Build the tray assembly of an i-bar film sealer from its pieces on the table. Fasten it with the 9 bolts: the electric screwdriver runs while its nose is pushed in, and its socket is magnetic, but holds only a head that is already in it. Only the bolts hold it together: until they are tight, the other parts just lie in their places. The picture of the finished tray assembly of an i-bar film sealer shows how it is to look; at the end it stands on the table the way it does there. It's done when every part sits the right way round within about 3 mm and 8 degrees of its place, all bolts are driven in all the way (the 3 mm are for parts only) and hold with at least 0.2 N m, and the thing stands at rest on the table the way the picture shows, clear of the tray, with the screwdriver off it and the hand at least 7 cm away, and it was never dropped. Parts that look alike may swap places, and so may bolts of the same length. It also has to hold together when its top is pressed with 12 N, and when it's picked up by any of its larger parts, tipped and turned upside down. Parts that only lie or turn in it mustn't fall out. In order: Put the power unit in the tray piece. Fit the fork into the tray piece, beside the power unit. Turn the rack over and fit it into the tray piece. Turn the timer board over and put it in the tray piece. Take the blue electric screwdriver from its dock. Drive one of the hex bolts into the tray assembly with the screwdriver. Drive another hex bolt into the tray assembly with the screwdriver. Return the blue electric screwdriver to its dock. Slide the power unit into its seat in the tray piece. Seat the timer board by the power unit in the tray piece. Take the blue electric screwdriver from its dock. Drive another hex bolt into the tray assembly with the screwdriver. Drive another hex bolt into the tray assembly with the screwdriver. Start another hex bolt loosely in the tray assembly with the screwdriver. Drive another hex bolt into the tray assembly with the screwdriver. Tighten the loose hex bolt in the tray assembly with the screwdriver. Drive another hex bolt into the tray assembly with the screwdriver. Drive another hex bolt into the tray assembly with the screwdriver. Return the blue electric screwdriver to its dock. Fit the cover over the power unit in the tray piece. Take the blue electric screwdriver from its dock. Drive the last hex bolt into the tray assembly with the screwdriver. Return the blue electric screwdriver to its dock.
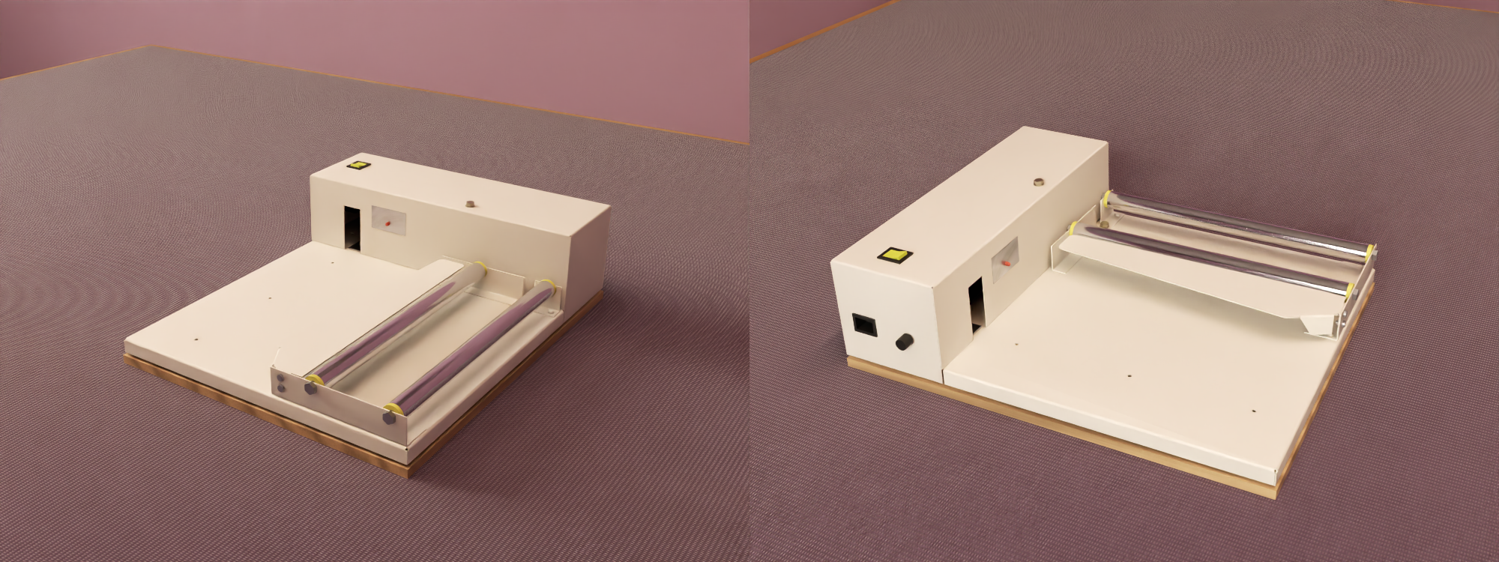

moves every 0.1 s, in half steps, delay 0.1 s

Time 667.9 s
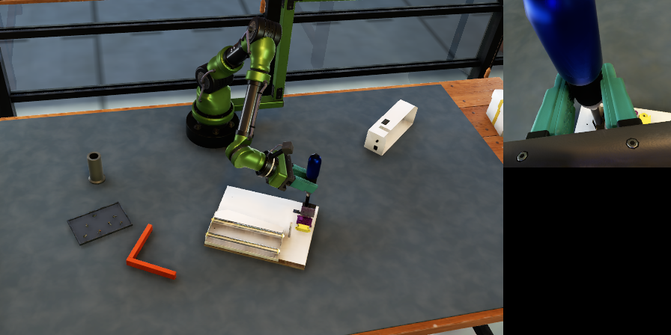C542 R564778540589545504505499400029e525696591

R496500499
R498500498
R500500498
R502500498
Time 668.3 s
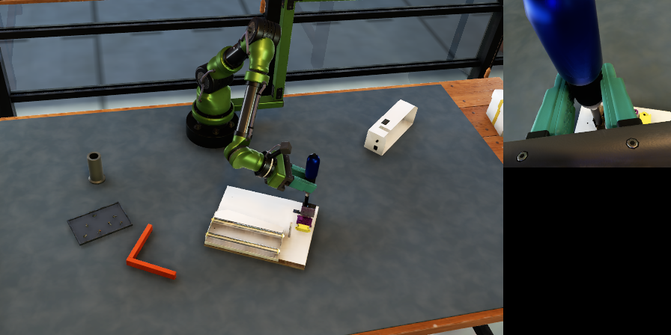C542 R564778540589545504505500400029e525696590

R504498501
R504498503
R499498504
hold
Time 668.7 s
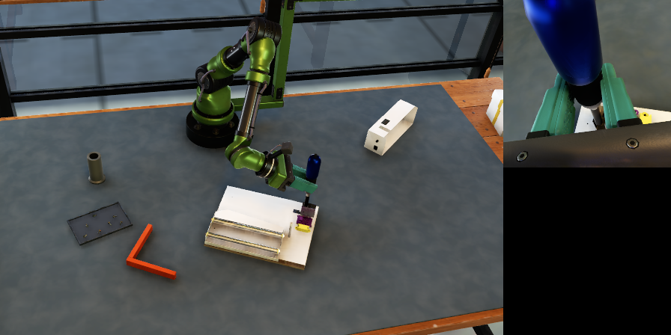C542 R564778540589545504505499400029e525696591

R498500500
R500502498
hold
hold
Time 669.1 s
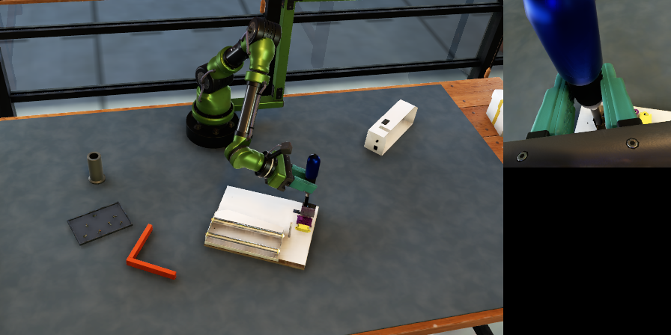C542 R564778540589545504505499400029e525696590

hold
hold
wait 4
R500500498
hold
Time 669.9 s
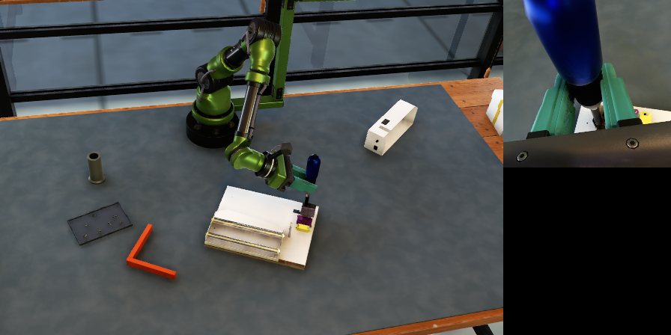C542 R564778540589545504505500400029e525697590

R500502500
hold
R500502502
hold
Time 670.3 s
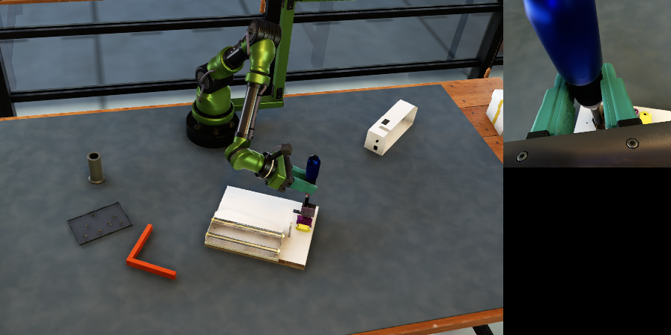C542 R564779540589545504505500400029e525697590

R500502502
hold
R500504500
hold
hold
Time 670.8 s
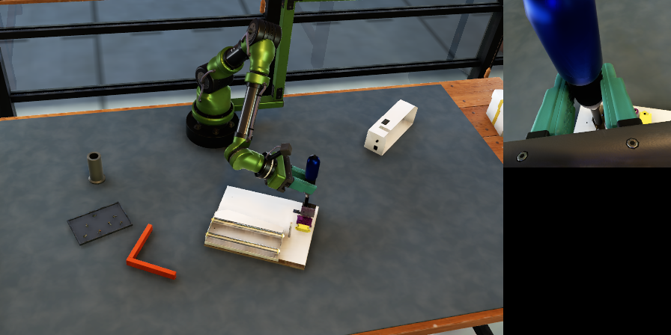C542 R564779540589545504505499400029e525697590

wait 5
R500504502
hold
R500506502
R500508502
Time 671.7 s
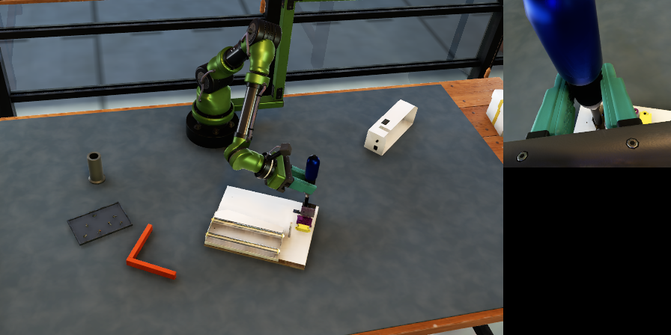C542 R564779540589544504504499400029e525697589

R498510502
hold
R500510502
hold
